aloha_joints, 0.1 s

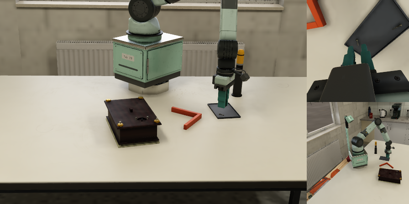R joints -24 57 -30 112 61 29 115, 435 -31 54, 0 0 -100, -21 98 0, 17. Camera 1315 -1418 710, -62 69 -38, 74 68 2
[-0.418, 0.993, -0.532, 1.961, 1.073, 0.506, 2.016, 0.18]

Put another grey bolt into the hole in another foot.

[-0.400, 1.012, -0.511, 1.954, 1.091, 0.489, 1.996, 0.03]
